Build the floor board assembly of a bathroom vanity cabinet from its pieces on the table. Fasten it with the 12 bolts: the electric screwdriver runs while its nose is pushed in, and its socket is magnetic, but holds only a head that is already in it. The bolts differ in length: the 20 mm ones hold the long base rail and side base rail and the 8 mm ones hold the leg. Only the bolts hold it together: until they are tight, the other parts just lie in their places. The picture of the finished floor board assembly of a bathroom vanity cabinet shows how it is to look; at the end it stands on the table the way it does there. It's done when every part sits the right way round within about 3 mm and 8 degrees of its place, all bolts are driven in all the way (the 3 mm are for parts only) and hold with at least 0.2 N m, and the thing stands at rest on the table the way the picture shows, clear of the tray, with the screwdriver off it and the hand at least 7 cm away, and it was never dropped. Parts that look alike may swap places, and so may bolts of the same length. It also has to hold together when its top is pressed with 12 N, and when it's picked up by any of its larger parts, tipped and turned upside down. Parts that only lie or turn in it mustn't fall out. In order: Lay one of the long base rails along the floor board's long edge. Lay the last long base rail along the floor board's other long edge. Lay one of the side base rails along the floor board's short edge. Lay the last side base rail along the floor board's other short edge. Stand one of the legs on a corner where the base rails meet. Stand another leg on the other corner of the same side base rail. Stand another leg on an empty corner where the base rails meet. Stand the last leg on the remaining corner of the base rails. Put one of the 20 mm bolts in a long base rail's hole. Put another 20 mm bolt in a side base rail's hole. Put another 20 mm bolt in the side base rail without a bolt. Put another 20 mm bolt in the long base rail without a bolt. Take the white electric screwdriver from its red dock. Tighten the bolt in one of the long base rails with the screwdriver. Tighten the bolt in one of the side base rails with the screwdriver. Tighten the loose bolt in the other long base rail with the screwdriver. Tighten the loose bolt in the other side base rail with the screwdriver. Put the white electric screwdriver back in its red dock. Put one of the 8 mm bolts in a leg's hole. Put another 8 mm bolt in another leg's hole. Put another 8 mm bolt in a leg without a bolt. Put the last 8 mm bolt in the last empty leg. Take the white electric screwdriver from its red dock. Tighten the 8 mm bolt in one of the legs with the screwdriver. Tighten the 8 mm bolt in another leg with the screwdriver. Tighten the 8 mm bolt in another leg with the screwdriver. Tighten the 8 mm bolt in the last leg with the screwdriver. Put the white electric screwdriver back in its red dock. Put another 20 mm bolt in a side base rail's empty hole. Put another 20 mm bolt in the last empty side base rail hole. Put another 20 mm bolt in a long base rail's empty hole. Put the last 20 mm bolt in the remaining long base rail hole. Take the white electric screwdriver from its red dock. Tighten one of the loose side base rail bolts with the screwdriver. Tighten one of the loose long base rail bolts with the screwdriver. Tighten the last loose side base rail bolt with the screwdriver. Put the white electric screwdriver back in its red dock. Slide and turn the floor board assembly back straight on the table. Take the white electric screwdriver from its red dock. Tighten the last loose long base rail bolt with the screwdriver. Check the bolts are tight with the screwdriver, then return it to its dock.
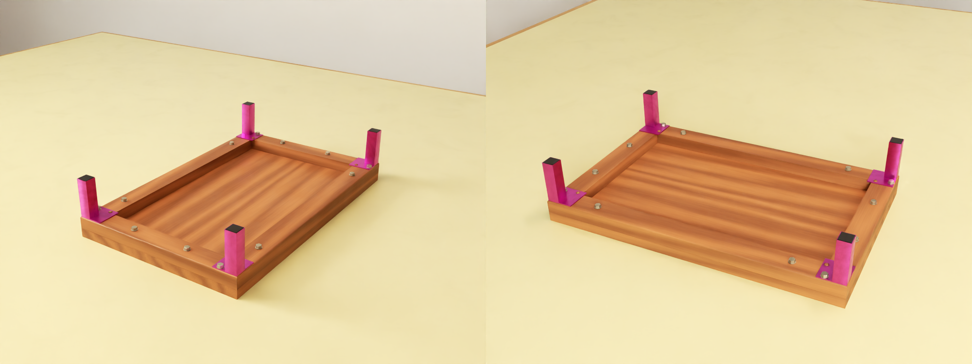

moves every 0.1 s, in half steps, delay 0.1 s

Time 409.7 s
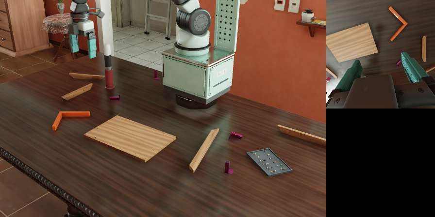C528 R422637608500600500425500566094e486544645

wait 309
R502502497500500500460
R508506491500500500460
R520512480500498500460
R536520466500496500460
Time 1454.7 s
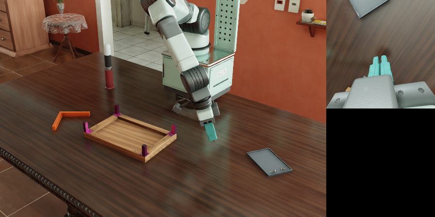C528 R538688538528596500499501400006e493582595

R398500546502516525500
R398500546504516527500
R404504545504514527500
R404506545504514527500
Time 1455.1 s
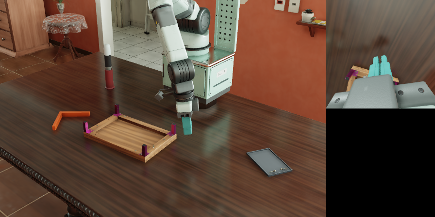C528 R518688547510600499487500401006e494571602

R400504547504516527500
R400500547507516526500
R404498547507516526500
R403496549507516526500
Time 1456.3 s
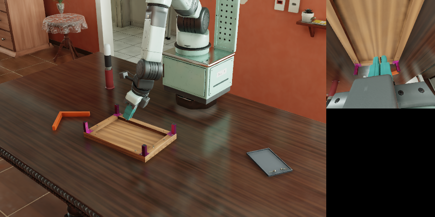C528 R462691582460589521455500411006e501566602

R448524580514516523500
R448524576513514520500
R457528563511512517500
R469530547507508512500
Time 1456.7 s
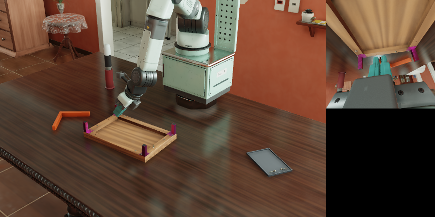C528 R451696599449579534445500416006e504573595

R483530527505504508500
R490526512
R495520504
R497510501
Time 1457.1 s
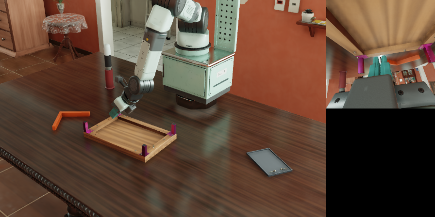C528 R446702605446575538442500418006e504582591

hold
hold
hold
R500502500
hold
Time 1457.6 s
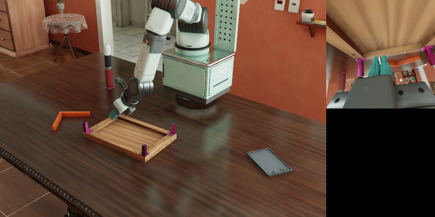C528 R446704605446575538442500418006e504583590

R500500500
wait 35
R497502501
R495502504
R494502506497500501500
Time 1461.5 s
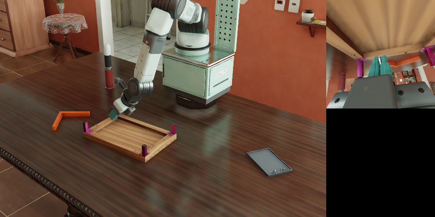C528 R445704606446575538442500418006e504583590

R495502504
R495502504
R494500506
R494500506500498500500
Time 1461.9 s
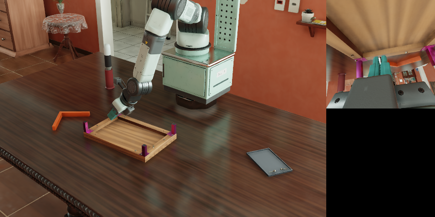C528 R444704607445575537442499418006e504584590

R495502504
R495502504499500502500
R495502504499500502500
hold
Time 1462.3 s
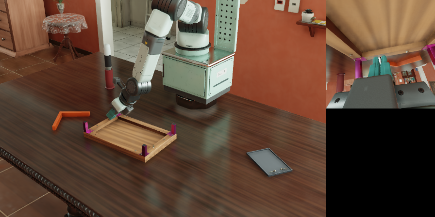C528 R443704608445575537443498418006e504584590

R499500502
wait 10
R500502500
hold
hold
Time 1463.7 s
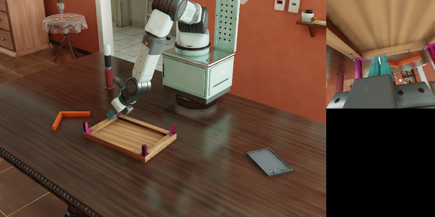C528 R443705608445575536443498418006e504585589

hold
hold
R500502500
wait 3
R500502500
hold
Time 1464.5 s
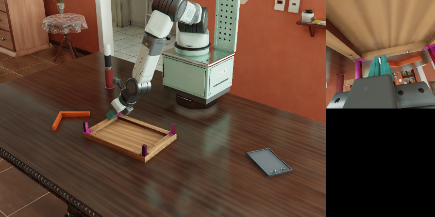C528 R443705608445575536443498418006e504585589

R500502500
hold
R500502500
hold
R500502500
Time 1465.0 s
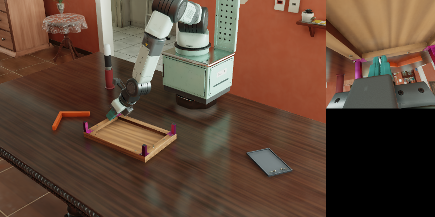C528 R443706608445575536443498418006e504586589

R501502498
hold
R500502500
hold
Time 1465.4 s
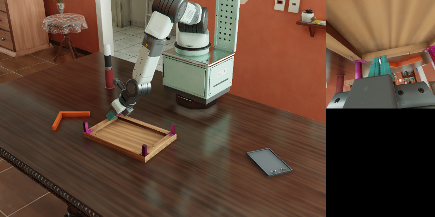C528 R443706608445575537443498418006e504586589

hold
hold
hold
R500500500500500500505
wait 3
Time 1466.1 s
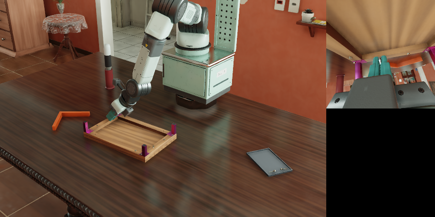C528 R443706608445575536443498418010e504586589

hold
hold
hold
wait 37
R501494498
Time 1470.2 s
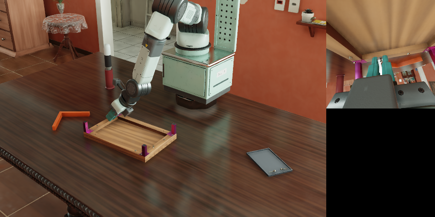C528 R443706608445575536443498418011e504586589

R502488497
R503478492497502501500
R503468485496504502500
R505462470491506506500
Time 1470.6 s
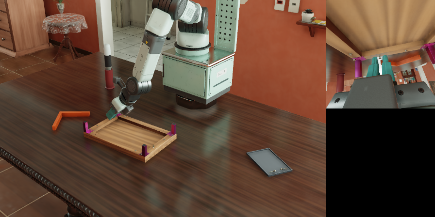C528 R443703607445575536442497418011e505584590

R508464455486510510500
R511466440480514516500
R509470427475516520500
R512474419474518521500
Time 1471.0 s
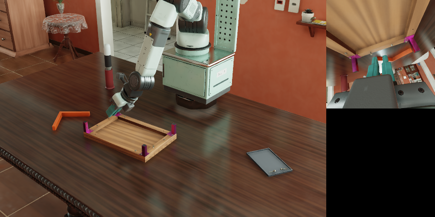C528 R445695597441574532437483424011e508578592

R515478419474518519500
R520482422474518519500
R524484423472518517503
R531484420470518516500
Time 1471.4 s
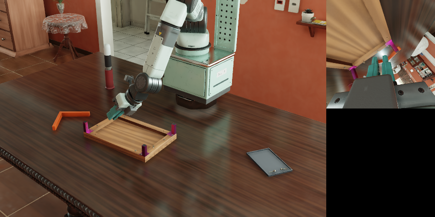C528 R448691580435571526432460438011e516578590

R534486422470518516500
R539490425470518514496
R543494430471518512500
R547494432469518511500
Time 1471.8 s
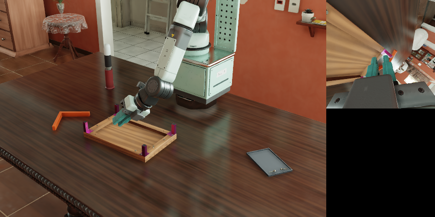C528 R456688564430569520430442458014e525580587

R552496431469518511500
R555496433467518510500
R558496437468516508500
R562494438468516505500
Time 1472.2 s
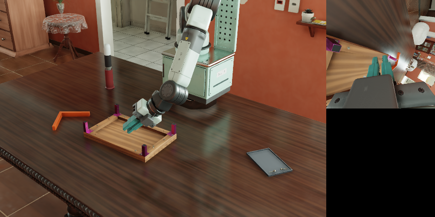C528 R467687551427567514431430482010e534584586

R565498440468518505500
R569498445469518504500
R575500447467518503500
R578498450467518503500
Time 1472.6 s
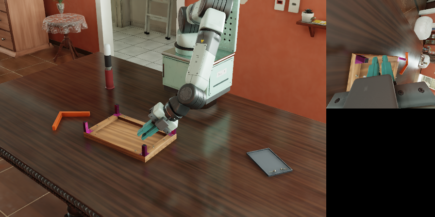C528 R481687538426567508433426507010e543587585

R582500448467518500500
R582500451468518498500
R586502456468518498500
R596506460468518498500
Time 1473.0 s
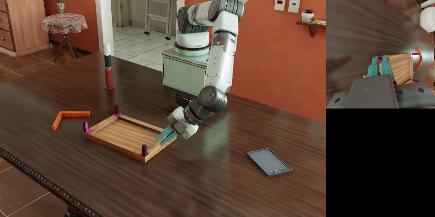C528 R498687528427568502436431533010e552591585

R596508462469518496500
R602510464468518494500
R603508470469518492500
R608510477471518490500
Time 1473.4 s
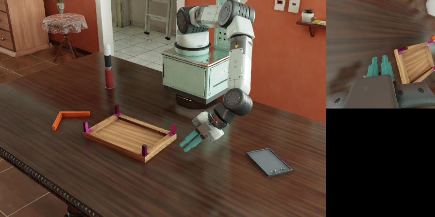C528 R518688520429570495440443556010e562596587

R605510482472518491500
R607512486472520491500
R600510489475518491500
R599512495476518489500
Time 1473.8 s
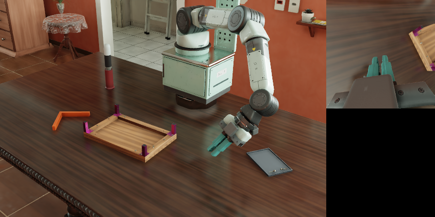C528 R540691517432573490446460574010e571601589

R599512498477518487500
R602516502477516487500
R602516505480516487500
R603520510480516487500
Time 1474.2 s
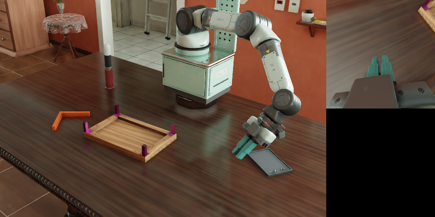C528 R562693517437577485453478586010e579607592

R598522514483516486500
R596528517483516486500
R582530518484516487500
R568534516488512490500
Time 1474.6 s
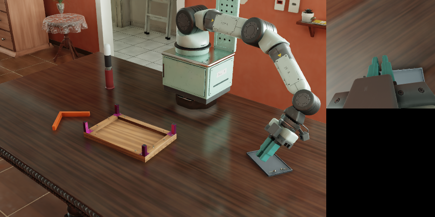C528 R581698519443580483462493592010e585613596

R550534511491508492500
R531532508
R517530504498502499500
R503522499
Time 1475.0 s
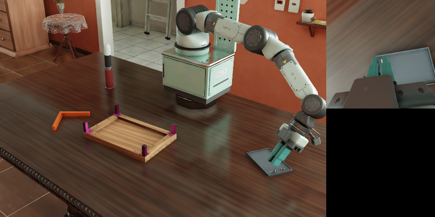C528 R591705522446582481467500594010e588621598

R498516499
hold
hold
hold
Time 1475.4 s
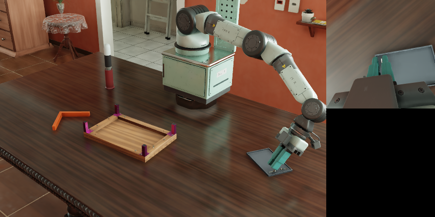C528 R591708522445582481467500595010e588625598

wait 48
R503502499
R503506499
R502512501
R502514501
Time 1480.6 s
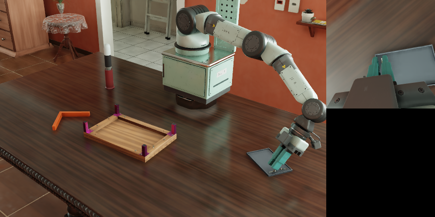C528 R591708522445582481467500595010e587626598

R502512501
R502508501
hold
R501502503
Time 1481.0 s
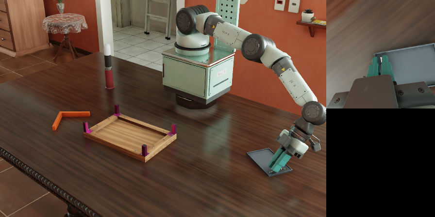C528 R592710522445582481467500595010e587629598

R498500503
R498500503
R499500502
R499504502
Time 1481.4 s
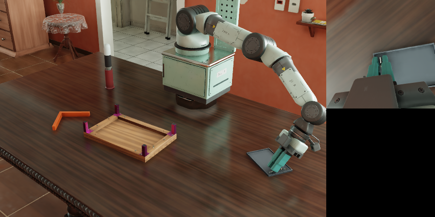C528 R591711522445582481467500594010e588628598

R500506500
hold
R500504500
hold
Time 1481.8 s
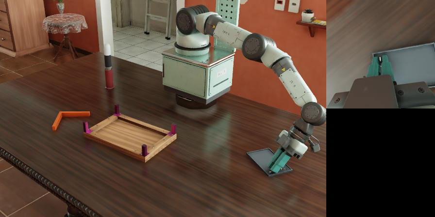C528 R591711523445582481467500594010e588628598

R500502500500500500497
R500500500
hold
R500500500500500500497
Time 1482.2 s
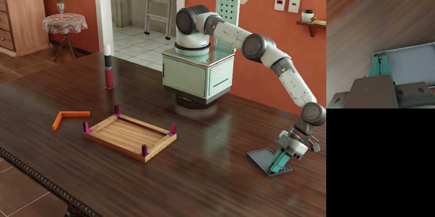C528 R591712523445582481467500595007e587629598

hold
hold
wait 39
R500494500
R500488500
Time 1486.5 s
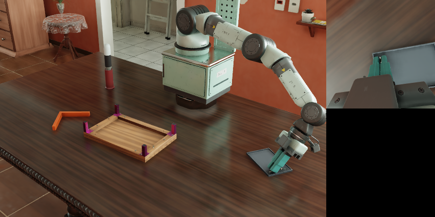C528 R591712523445582481467500595006e587629598

R494480498
R481474500504500501500
R461476501513500499500
R441484502518502498500
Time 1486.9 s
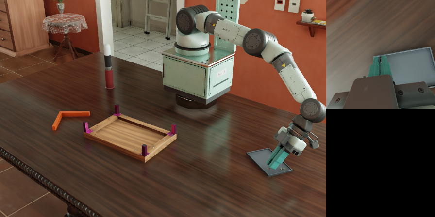C528 R589707522445582483467498594006e588624598

R421494504524502499500
R406502508530502498500
R402506515532500495500
R396508520533500493500
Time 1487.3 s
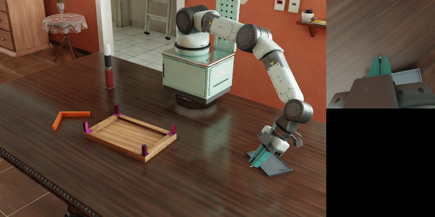C528 R572706524447585499468481593006e580618592

R400506525533500490500
R400506528532500487500
R405504531530500486500
R405506536531500485500
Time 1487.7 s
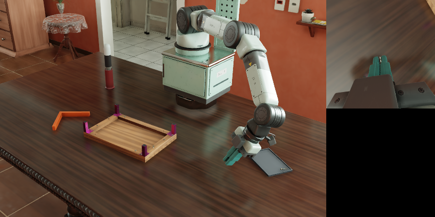C528 R551708529453587518465463586006e567613586

R409504541532500480500
R409500544530498476500
R413498549528498475500
R419498550527498473500
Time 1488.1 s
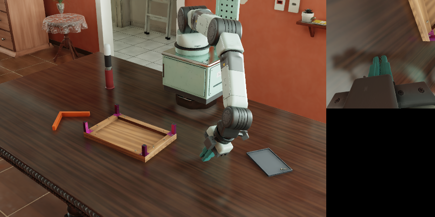C528 R532708538466587536458451576006e552609581

R428498551526498471500
R432496553522498469500
R438492555519498467500
R442490555517498466500
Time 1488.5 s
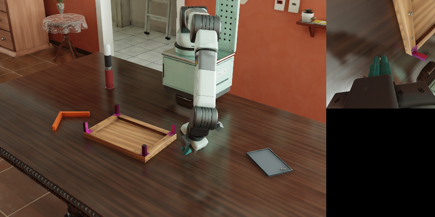C528 R517708549483584551446449567006e535605579

R448490554516498465500
R451488554514496464500
R456486553510496463500
R459484552507498464500
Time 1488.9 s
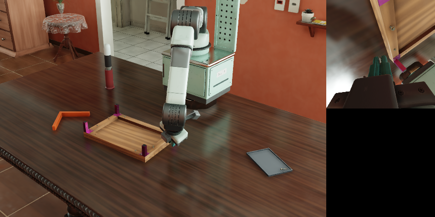C528 R507705560503580560432458560006e518601581

R463482550504500464500
R468482549502498463500
R471482548501498462500
R478484545500498464500
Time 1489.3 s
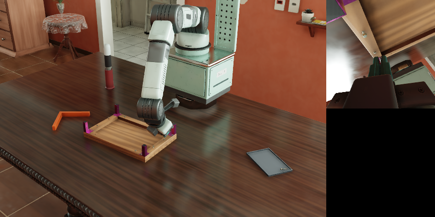C528 R499702571523576561423476559006e502597586

R483490541498500470500
R485500533498500475500
R490510522499500483500
R494518513
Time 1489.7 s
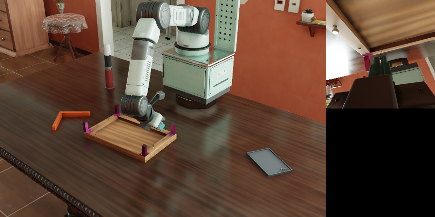C528 R495701578538570560419494558006e490596591

R499518504499500497500
R499516502
R500510500
hold
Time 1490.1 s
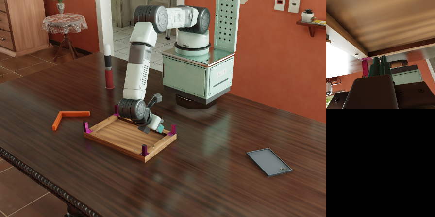C528 R495704579540569560419496558006e488599592

hold
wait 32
R501500503
hold
R502502504
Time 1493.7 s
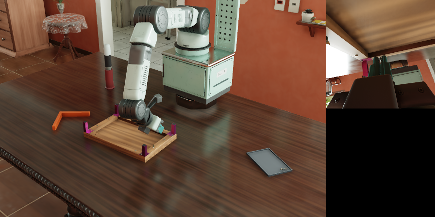C528 R495704580540569560419495558006e488599592

R504502505501500498500
R506502506
R506500506
R504500505
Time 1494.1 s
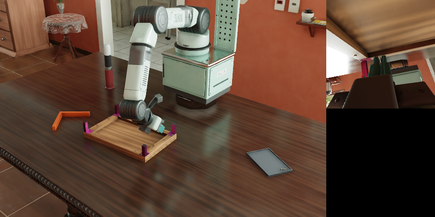C528 R496705581540569561419496558006e488599592

R504500505501500498500
R506500506
R506500506
R506500506
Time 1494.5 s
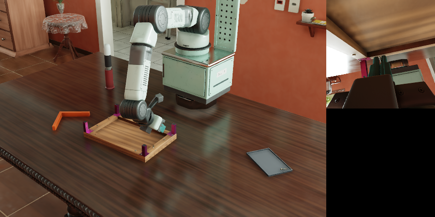C528 R497705582541568561419496558006e488599592

R504500505501500498500
R502500504
hold
hold
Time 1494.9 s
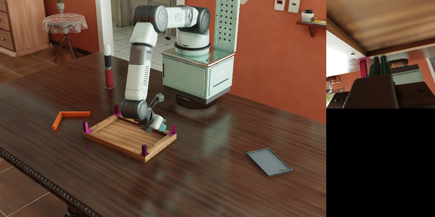C528 R498705583541568561419496558006e488599592

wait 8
R500500500502500497500
R500502500503500495500
hold
hold
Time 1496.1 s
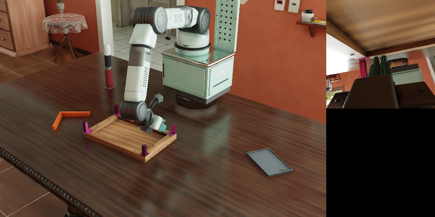C528 R498705583543566562419497558006e487600592

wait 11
R500502500
hold
R500502500
R500502500
